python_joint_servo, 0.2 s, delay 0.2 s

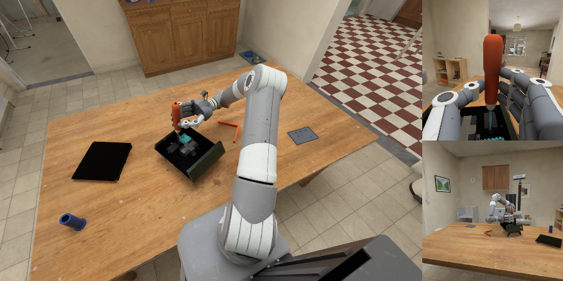R joints 38 58 23 85 -1 135 -98, 556 24 226, -27 96 9, 96 27 -2, 23, tips 0 -26 175, 30 21 177, 0 20 177, -30 21 178. Torso joints 673. Base. Camera 8 125 775, 56 -26 -79, -42 -91 0
arm.servo_j([0.670, 1.019, 0.397, 1.489, -0.018, 2.363, -1.714])
arm.gripper.move(0.023)
arm.move_thumb(0.000, -0.026, 0.175)
arm.move_index(0.030, 0.021, 0.177)
arm.move_middle(0.000, 0.020, 0.177)
arm.move_ring(-0.030, 0.021, 0.178)
torso.move(0.673)
base.move(0.000, 0.000, 0.000)

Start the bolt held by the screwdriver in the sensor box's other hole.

arm.servo_j([0.665, 1.034, 0.397, 1.470, -0.019, 2.371, -1.706])
arm.gripper.move(0.008)
arm.move_thumb(0.000, -0.003, 0.166)
arm.move_index(0.030, 0.008, 0.174)
arm.move_middle(0.000, 0.008, 0.174)
arm.move_ring(-0.030, 0.007, 0.174)
